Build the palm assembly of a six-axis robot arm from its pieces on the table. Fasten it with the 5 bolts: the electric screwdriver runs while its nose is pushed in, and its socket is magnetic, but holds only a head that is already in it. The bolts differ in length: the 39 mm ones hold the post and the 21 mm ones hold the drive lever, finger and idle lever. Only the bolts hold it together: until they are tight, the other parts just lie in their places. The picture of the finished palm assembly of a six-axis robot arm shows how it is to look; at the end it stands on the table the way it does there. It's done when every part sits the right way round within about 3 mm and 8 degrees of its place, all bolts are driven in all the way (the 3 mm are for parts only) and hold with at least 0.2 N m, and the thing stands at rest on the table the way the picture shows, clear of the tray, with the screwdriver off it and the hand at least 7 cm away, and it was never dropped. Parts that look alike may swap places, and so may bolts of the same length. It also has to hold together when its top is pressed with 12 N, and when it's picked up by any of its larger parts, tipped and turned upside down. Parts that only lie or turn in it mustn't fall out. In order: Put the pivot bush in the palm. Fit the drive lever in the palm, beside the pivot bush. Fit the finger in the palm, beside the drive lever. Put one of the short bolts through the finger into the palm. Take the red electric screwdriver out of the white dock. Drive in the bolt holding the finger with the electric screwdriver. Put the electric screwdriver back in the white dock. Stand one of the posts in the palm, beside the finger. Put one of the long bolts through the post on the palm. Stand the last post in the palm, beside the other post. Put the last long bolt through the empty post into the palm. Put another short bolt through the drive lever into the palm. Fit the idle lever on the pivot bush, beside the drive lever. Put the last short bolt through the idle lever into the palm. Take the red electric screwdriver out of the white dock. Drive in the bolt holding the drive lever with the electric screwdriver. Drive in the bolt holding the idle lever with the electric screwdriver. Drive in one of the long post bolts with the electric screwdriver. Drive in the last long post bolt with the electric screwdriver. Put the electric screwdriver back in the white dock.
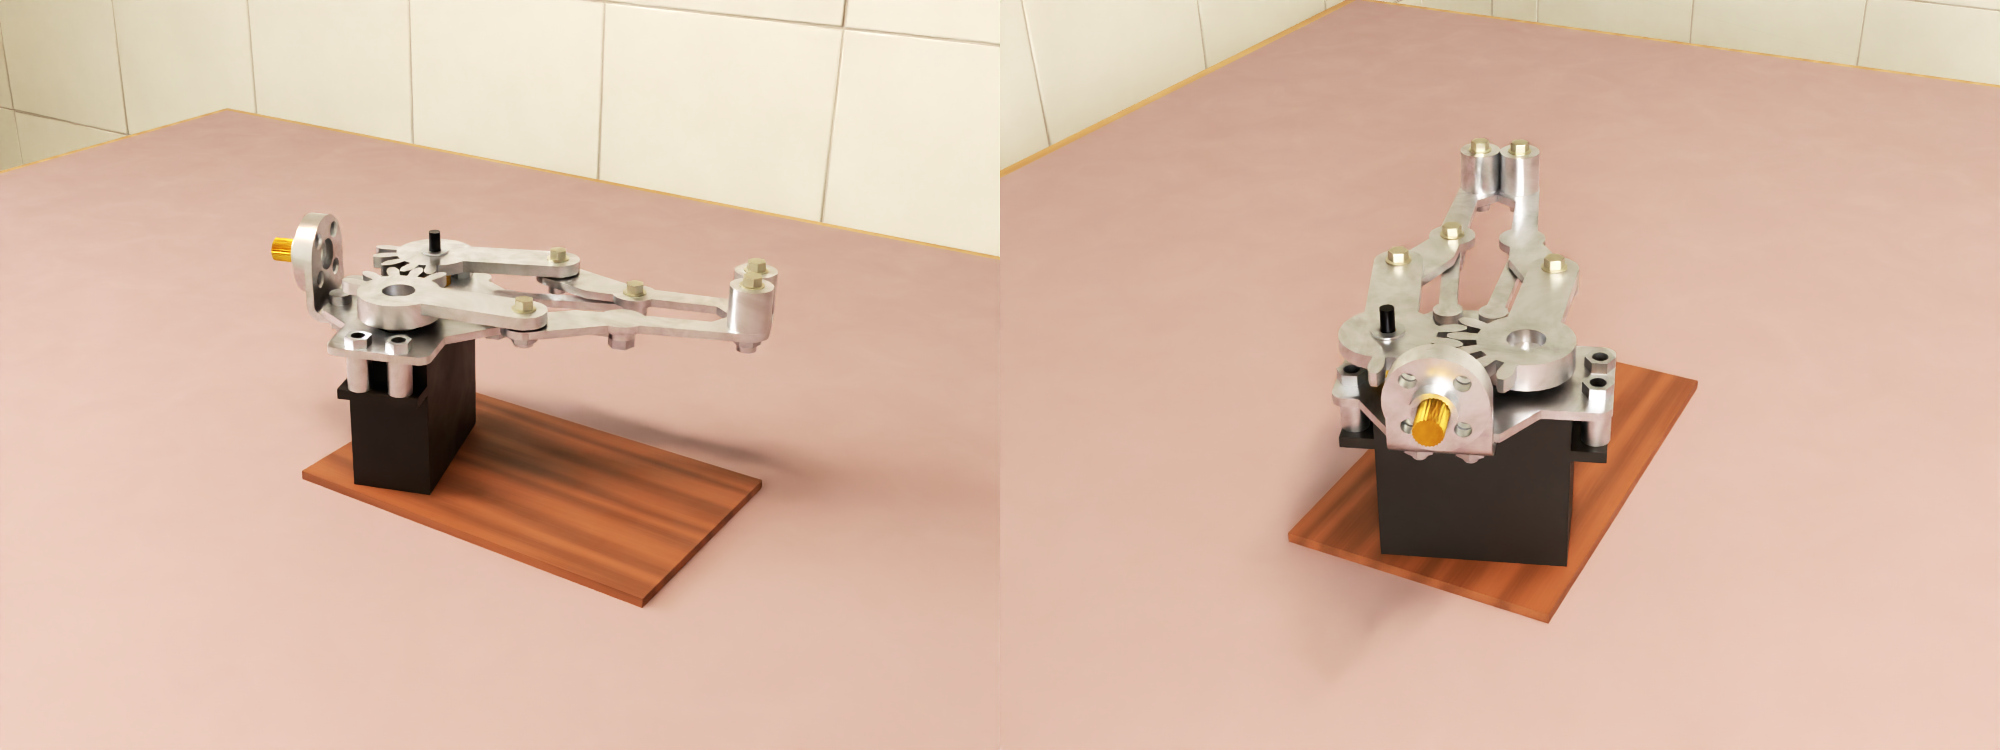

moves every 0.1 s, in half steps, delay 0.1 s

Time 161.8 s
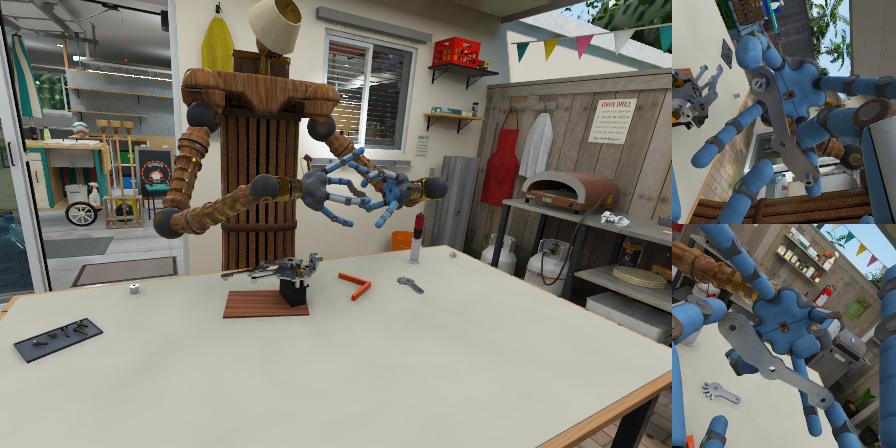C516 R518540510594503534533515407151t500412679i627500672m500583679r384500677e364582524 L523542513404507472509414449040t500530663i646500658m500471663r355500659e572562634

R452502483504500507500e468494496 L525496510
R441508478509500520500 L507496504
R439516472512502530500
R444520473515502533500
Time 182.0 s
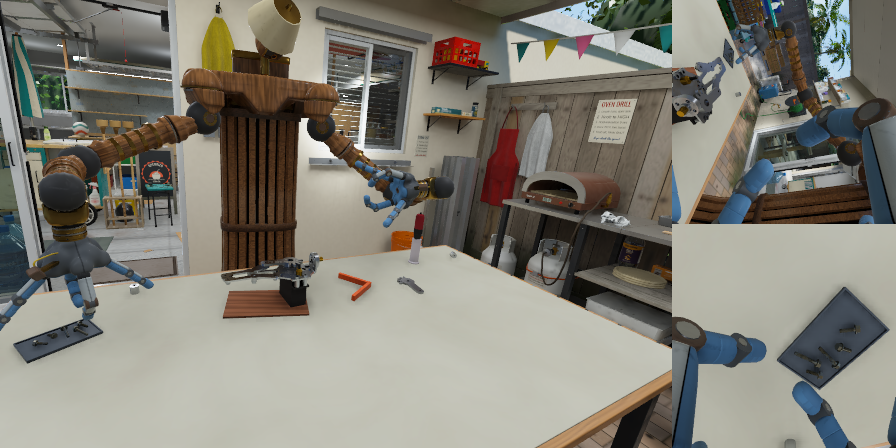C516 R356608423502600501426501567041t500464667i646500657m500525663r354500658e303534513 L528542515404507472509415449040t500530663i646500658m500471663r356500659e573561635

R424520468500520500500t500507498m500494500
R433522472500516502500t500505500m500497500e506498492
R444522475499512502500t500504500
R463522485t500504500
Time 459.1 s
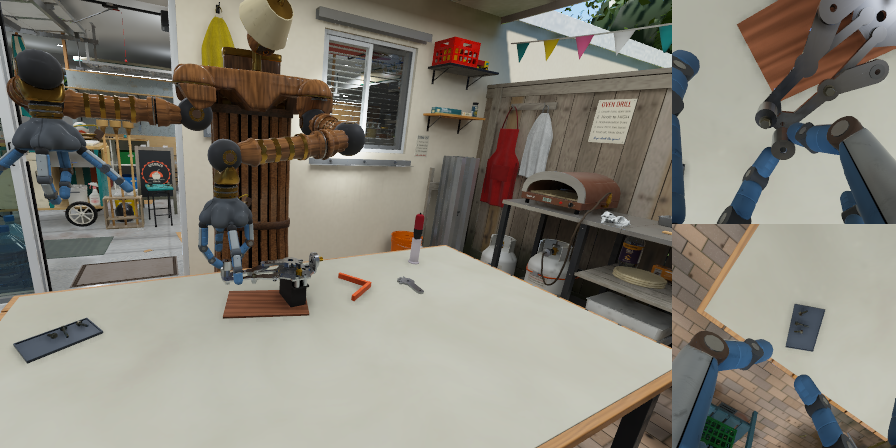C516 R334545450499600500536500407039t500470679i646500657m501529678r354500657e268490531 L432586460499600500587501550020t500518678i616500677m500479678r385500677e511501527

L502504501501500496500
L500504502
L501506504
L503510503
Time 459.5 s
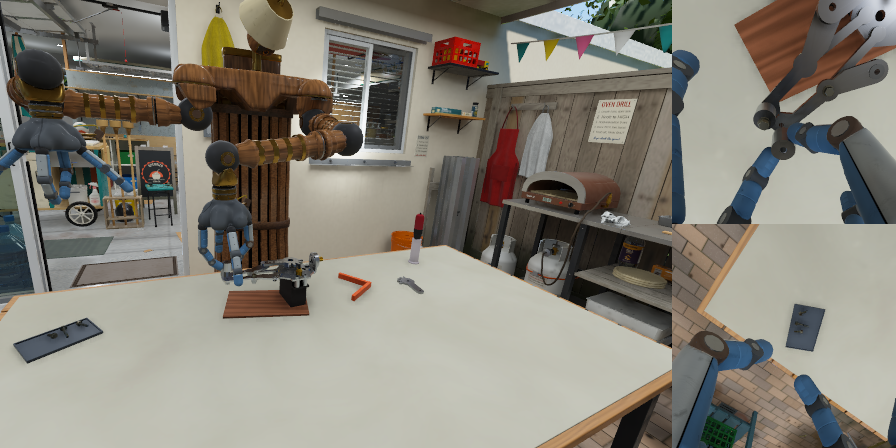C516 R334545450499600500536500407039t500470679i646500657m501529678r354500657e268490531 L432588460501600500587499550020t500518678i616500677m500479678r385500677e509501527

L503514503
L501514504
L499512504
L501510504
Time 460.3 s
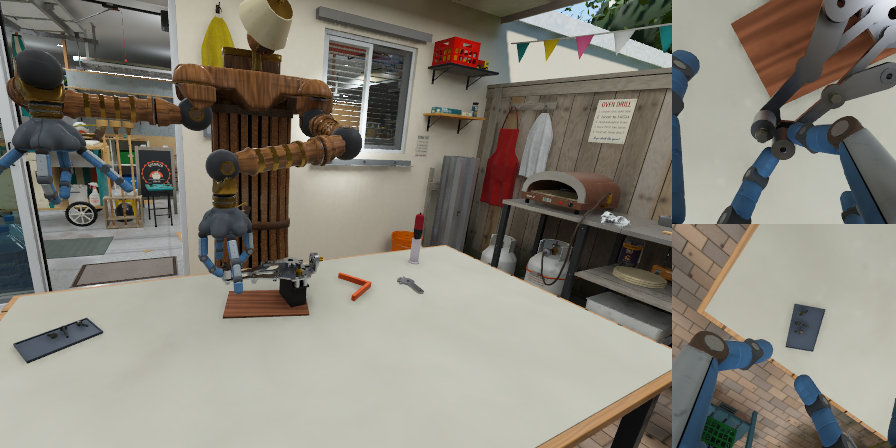C516 R334545451499600500536500407039t500470679i646500657m501529678r354500657e268490531 L432593460501600500587499550020t500518678i616500677m500479678r385500677e509505527

L500502502t500501500m500499500
Lt500502500m500499500
Lt500502499m500498499
Lt500502500m500497500
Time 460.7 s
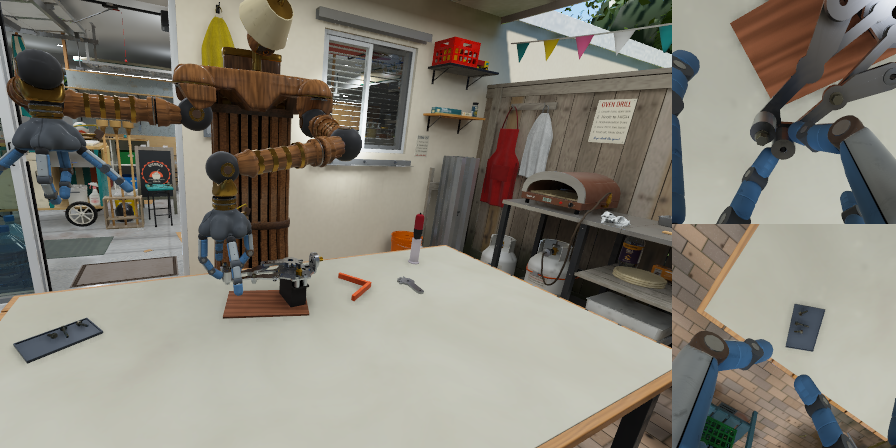C516 R334545450499600500536500407039t500470679i646500657m501529678r354500657e268490531 L432594460501600500587499550023t500520679i616500677m500478679r385500677e509505527

L503498503t500502500
Lt500503500i509500496m500499500r491500496
Lt500503500i519500490r483500491
Li520500488r480500488
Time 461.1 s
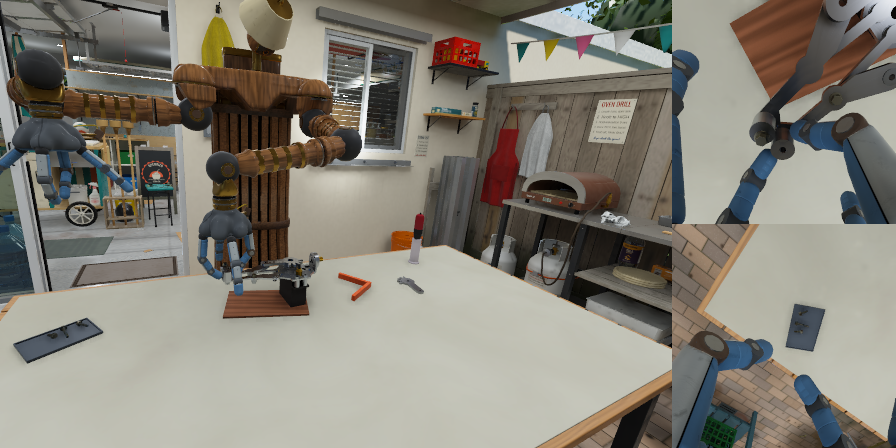C516 R334545450499600500536500407039t500470679i646500657m501529678r354500657e268490531 L432594460501600500587499550028t500522679i616500677m500475678r384500677e509505527

Li516500489m500499500r481500487
Li512500491m500499501r486500489
Li509500493r491500493
Lr495500496
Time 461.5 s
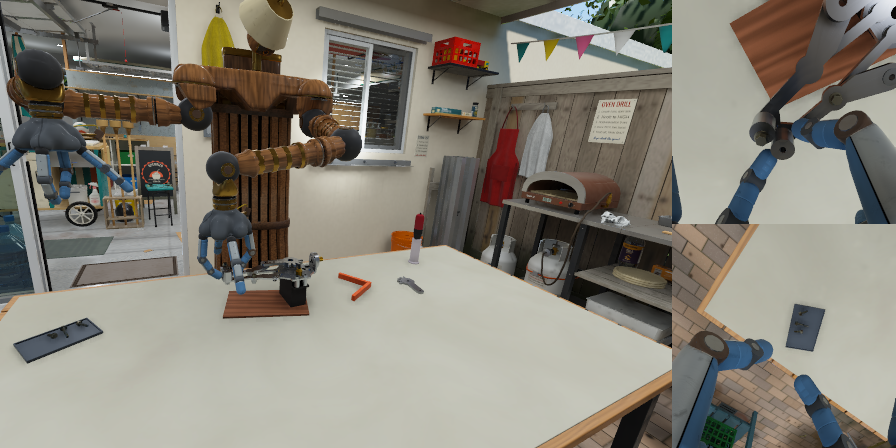C516 R334545450499600500536500407039t500470679i646500657m501529678r354500657e268490531 L432594460501600500587499550031t500525679i640500662m500475678r359500662e509505527

hold
hold
Li501500499
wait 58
Rm499501500
Rt500492503m499509503
Rt500469507m500532507
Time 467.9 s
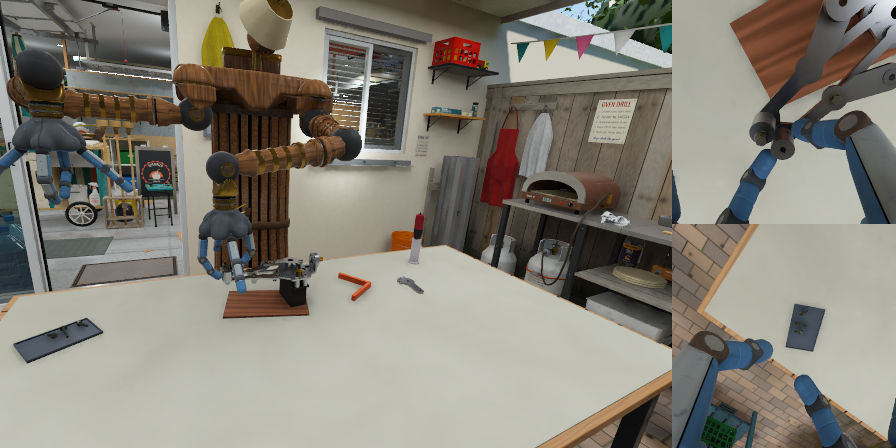C516 R334545450499600500536500407039t500470679i646500657m500529678r354500657e268490531 L432594460501600500587499550031t500525679i646500658m500475679r354500658e509505527

Rt500446506m500559505
Rt500442500m500566498
Rt500454494m500550493
Rt500473493
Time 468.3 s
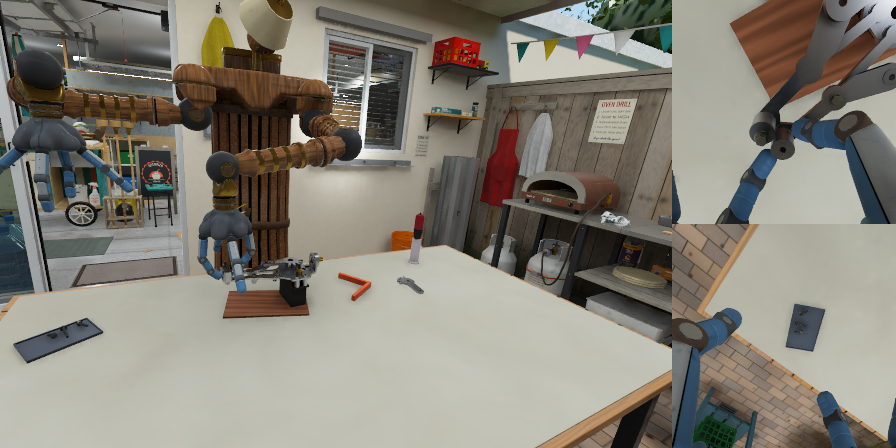C516 R334545450499600500536500407125t500427687i646500657m500572686r354500657e268490531 L432594460501600500587499550031t500525679i646500658m500475679r354500658e509505527

Rt500485495
hold
hold
Rt500499500
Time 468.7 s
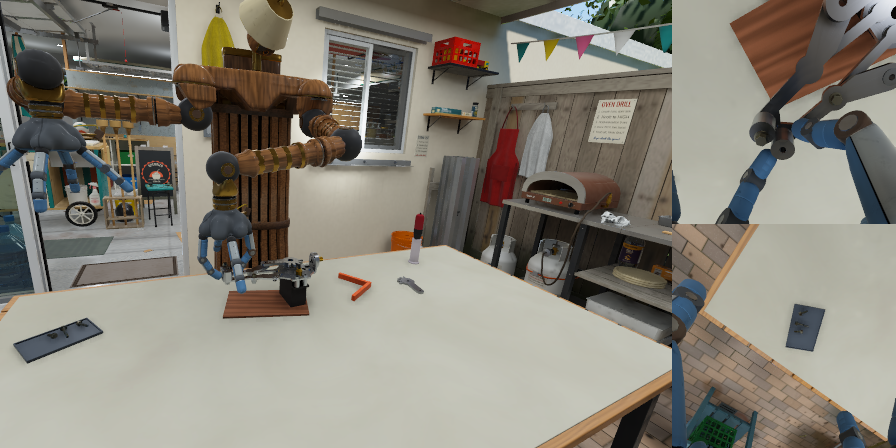C516 R334545450499600500536500407195t500389679i646500657m500609679r354500657e268490531 L432594460501600500587499550031t500525679i646500658m500475679r354500658e509505527

Rt500502501
hold
Rt500502500
R501494504t500505500m500496500 L501492504
R501486504t500510500m500490500 L500476502
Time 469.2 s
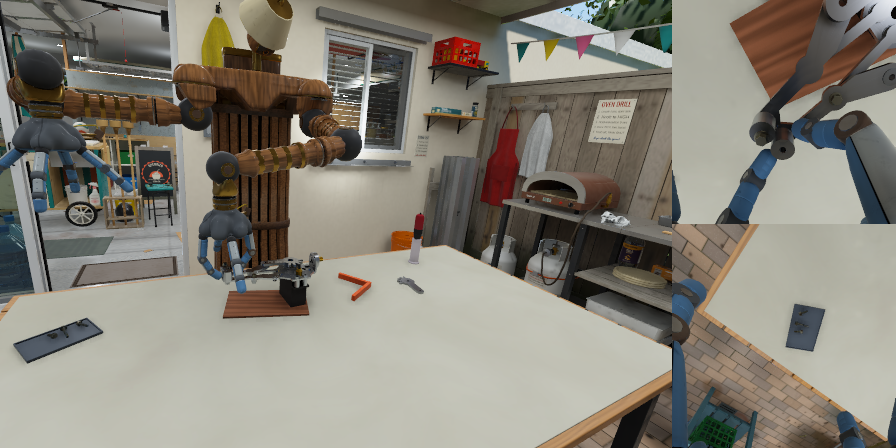C516 R334545450499600500536500407195t500390679i646500657m500609679r354500657e268490531 L432594460501600500587499550031t500525679i646500658m500475679r354500658e509505527

R502484500500498500500t500511500m500488500 L500464502e497480497
R502498493500494500500t500509500m500489500 L501462504
R503518487500488500500t500507500m500489500e509508485 L502468501
R502534485500482500500t500506500m500489500 L500482502
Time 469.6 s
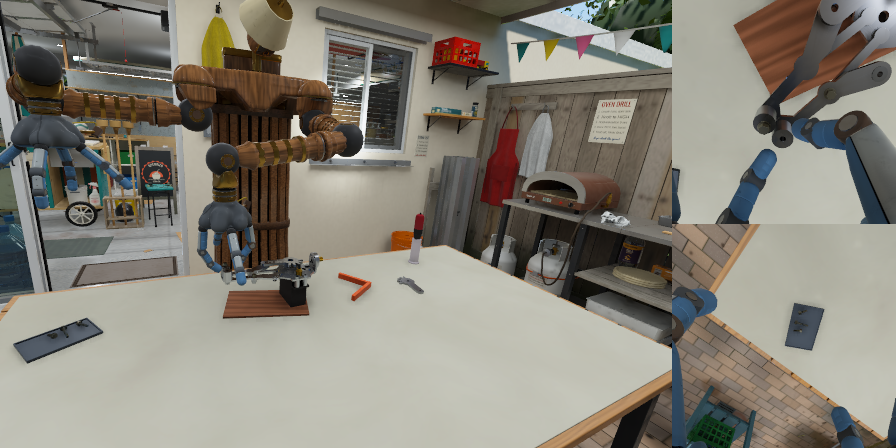C516 R334544450499600500538501407174t500403679i646500657m500596679r354500657e269490530 L432588460501600500587499550031t500525679i646500658m500475679r354500658e510502527

R503546487500476500500t500506500m500489500
R503554489498470500500t500506500m500489500
R501556487498464500500t500507500m500489500
R499554488498462500500t500508500m500489500e510526489
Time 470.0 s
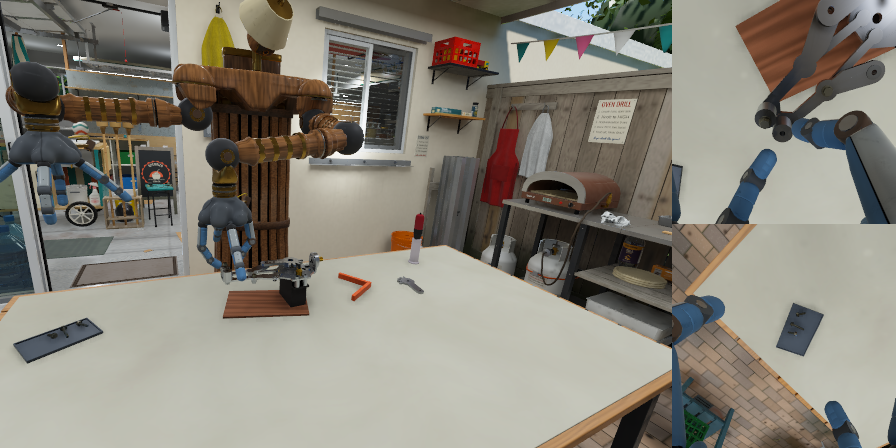C516 R334554446499600500554501416152t500411679i646500657m500583679r354500657e270495528 L432586460501600500587499550031t500525679i646500658m500475679r354500658e510500527

R501554487498460500500t500508500m500489500
R503552489498460500500t500508500m500488500
R503552489500460500500t500508500m500488500
R501548487498460500500t500508500m500488500
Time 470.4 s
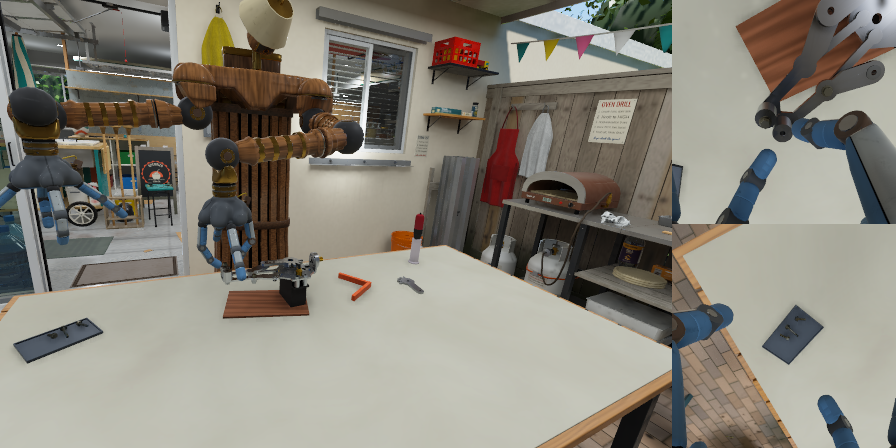C516 R334567443499600500577501436129t500421679i646500657m500569679r354500657e272501527 L432586460501600500587499550031t500525679i646500658m500475679r354500658e510500527

R501548487498462500500t500508500m500488500e509518487
R501546489498462500500t500510500m500487500
R502546491498460500500t500511499m500487499
R503546489498460500500t500512499m500487494
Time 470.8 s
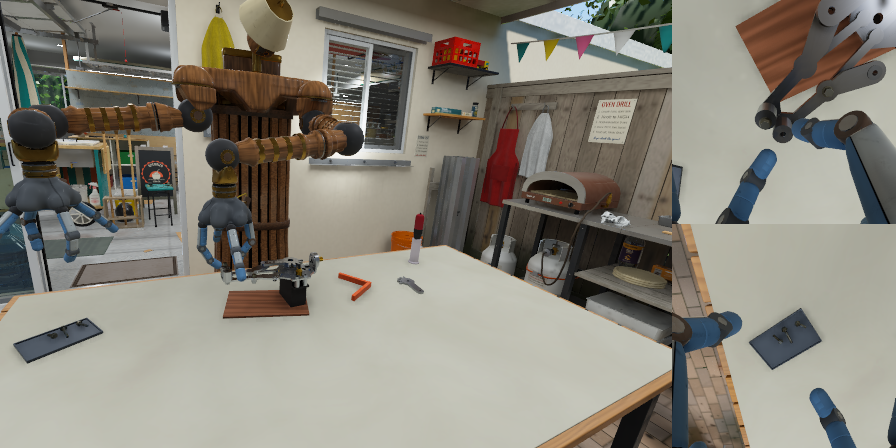C516 R334578439499600500593501463103t500432679i646500657m500554679r354500657e274506525 L432586460501600500587499550031t500525679i646500658m500475679r354500658e510501527

R503550489500460500500t500512499m500487489
R503550487500460500500t500512500m500489487e517520485
R501554487498462500500t500511500m500488490
R501554487498462500500t500511495m500489494
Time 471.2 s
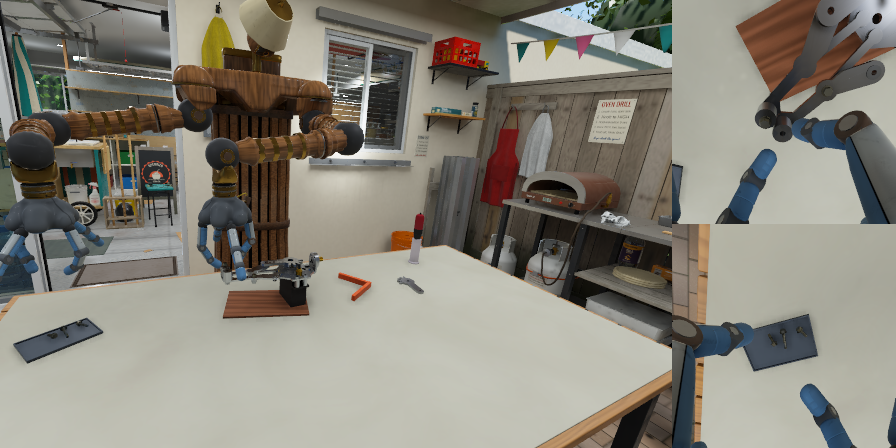C516 R335590436500600500600500494070t500447678i646500657m500537669r354500657e276510523 L432586460501600500587499550031t500525679i646500658m500475679r354500658e510501527

R503554487498462500500t500511490m500490498
R503554487498464500500t500511488m500490499e518520483
R501552489498468500500t500512490m500494500
R500546492498472500500t500510494m500494500
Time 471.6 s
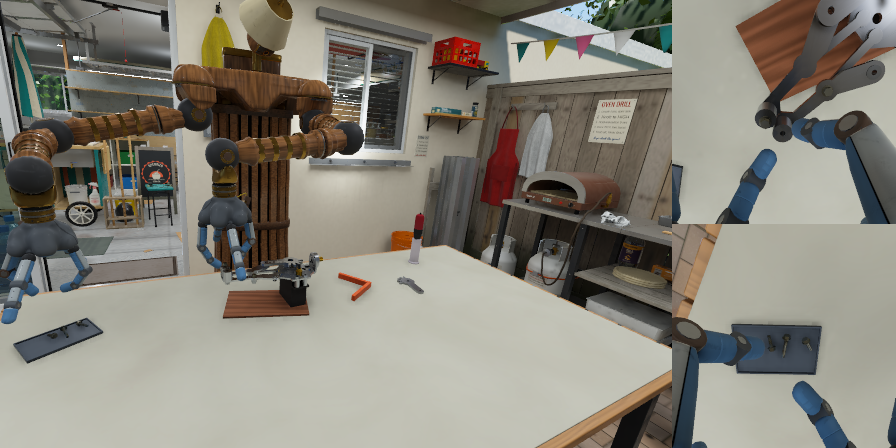C516 R335603433500600500597500524043t500462669i646500657m500525663r354500657e280515520 L432586460501600500587499550031t500525679i646500658m500475679r354500658e510501527

R500540494498478500500t500508497m500495499
R501536496498486500500t500505499
R503530495498492500500t500504500m500498500
R501524498t500504500
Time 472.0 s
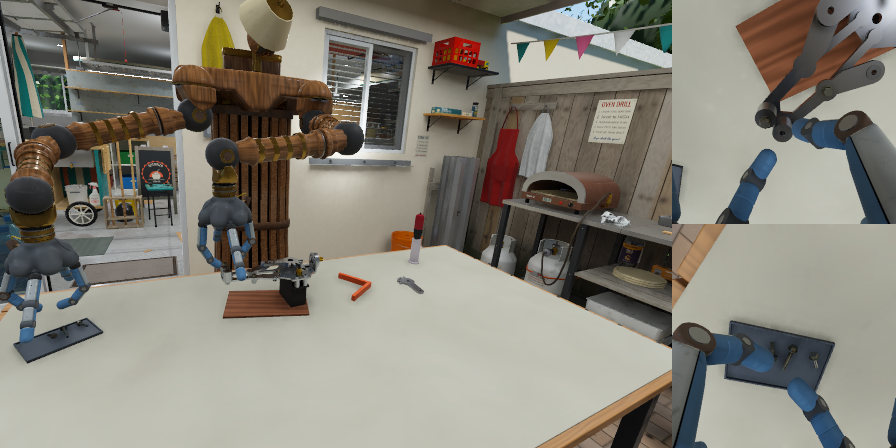C516 R335613431500600499591500541025t500473663i646500657m500519663r354500657e282520518 L432586460501600500587499550031t500525679i646500658m500475679r354500658e510501527

R502516501t500506500
Rt500505500
Rt500500499m500499499
Rt500501498i498500502m500496497r502500502
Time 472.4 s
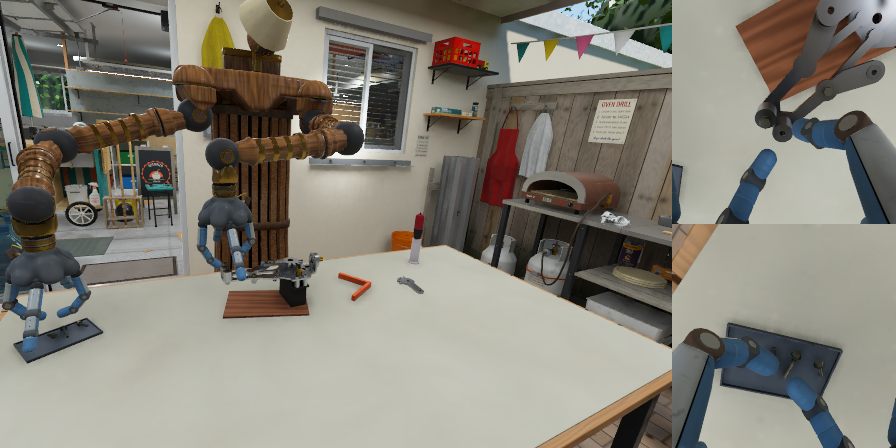C516 R335617430500600499591500542018t500480663i646500657m500518663r354500657e284522518 L432586460501600500587499550031t500525679i646500658m500475679r354500658e510501527

Rt500502500i500500501m500500499r500500501
Rt500503501m500501501
hold
hold
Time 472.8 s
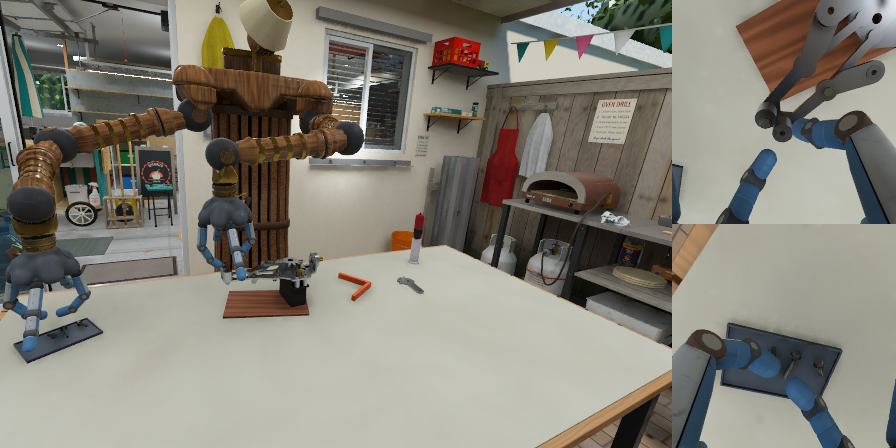C516 R335617430500600499591501542016t500481663i646500658m500517662r354500658e284522518 L432586460501600500587499550031t500525679i646500658m500475679r354500658e510501527

Ri501500499r499500499
hold
hold
Ri502500498r498500498
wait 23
R503502503
R508512506e511504493
R513522509
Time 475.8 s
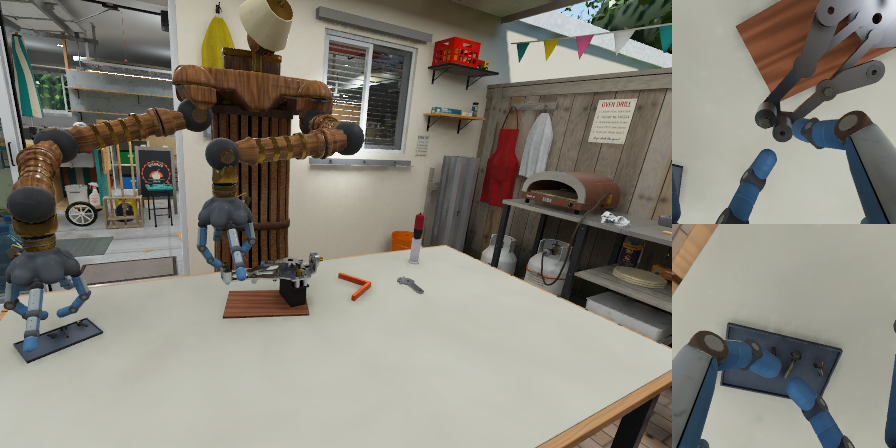C516 R335617430500600499591501542016t500482663i644500659m500518663r356500659e284522518 L432586460501600500587499550031t500525679i646500658m500475679r354500658e510501527

R513524509
R511522510
R508518508
R506516507
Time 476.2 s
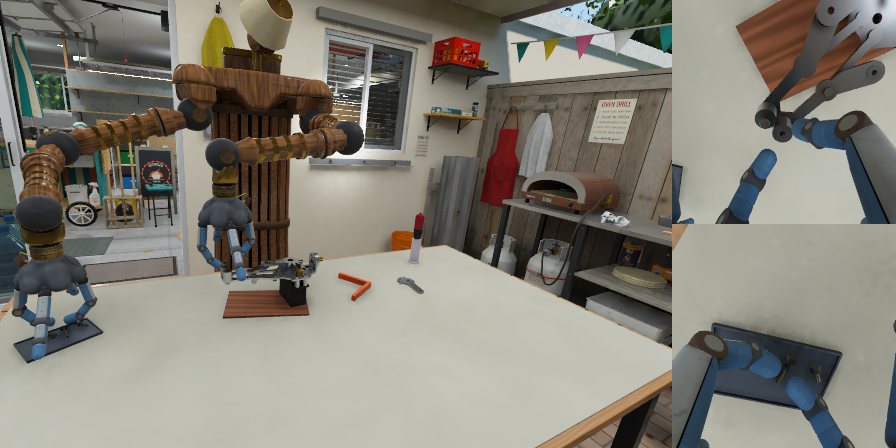C516 R337623431500600499591501542016t500482663i644500659m500518663r356500659e285525518 L432586460501600500587499550031t500525679i646500658m500475679r354500658e510500527

R503514503
R500512502
R500510502
R501508504
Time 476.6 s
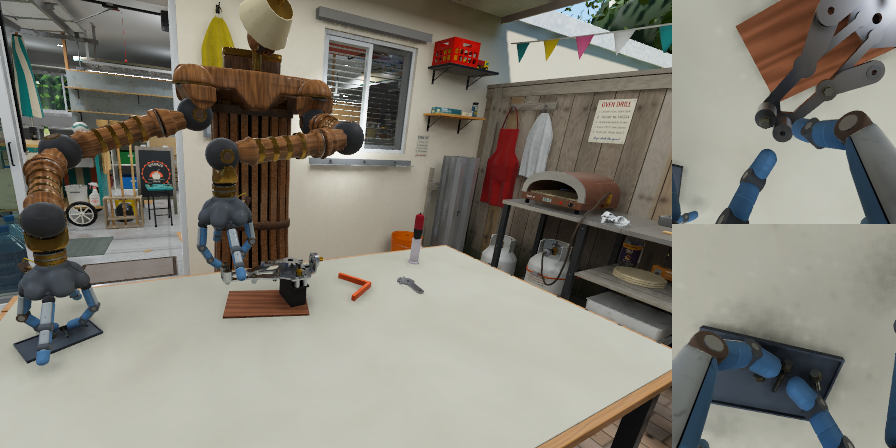C516 R338626432500600499591501542016t500482663i644500659m500518663r356500659e286527518 L432586460501600500587499550031t500525679i646500658m500475679r354500658e510500527

R501504504
R500500502
Rt500501500i502500498m500499500r498500498
Rt500505500m500495500
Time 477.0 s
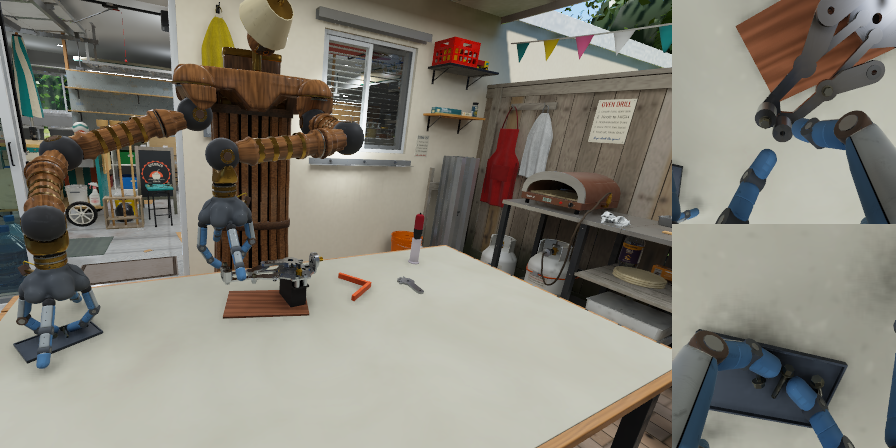C516 R338628432500600499591501542016t500482663i644500659m500518663r356500659e286528518 L432586460501600500587499550031t500525679i646500658m500475679r354500658e510500527

Rt500505500
Rt500505500m500495500
Rt500505500
Rt500505500m500500499
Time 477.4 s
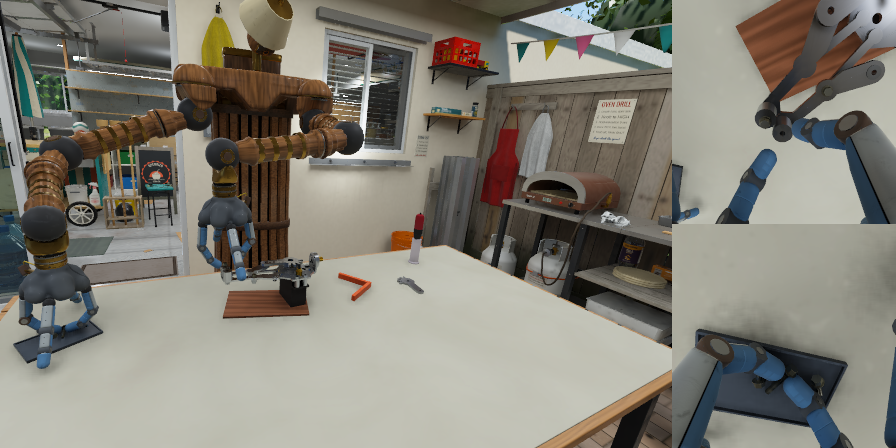C516 R338628432500600499591501542005t500488663i643500660m500513663r357500660e286528518 L432586460501600500587499550031t500525679i646500658m500475679r354500658e510500527

Rt500505500
Rt500501498m500497498
Rt500501497i499500500m500493496r501500500
Ri495500504m500492496r505500504
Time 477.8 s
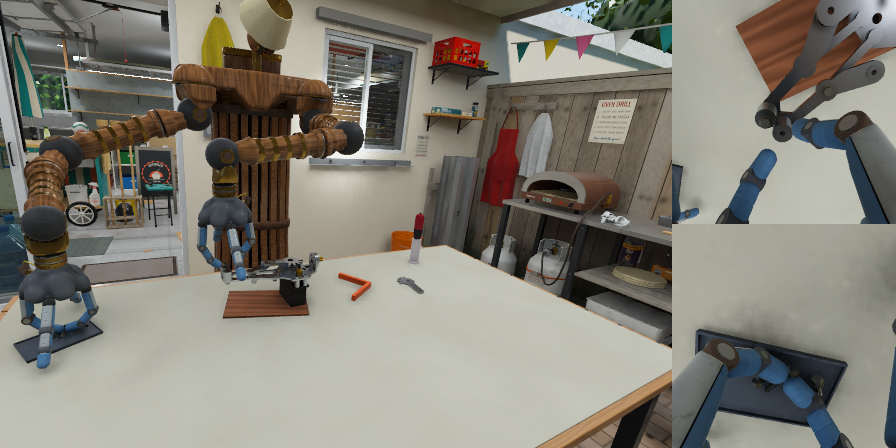C516 R338628432500600499591501542001t500492663i643500660m500512663r357500660e286528518 L432586460501600500587499550031t500525679i646500658m500475679r354500658e510500527

Ri493500505m500495498r507500505
Ri496500503r504500503
Ri498500502r502500502
Rt500503499i499500500r501500500
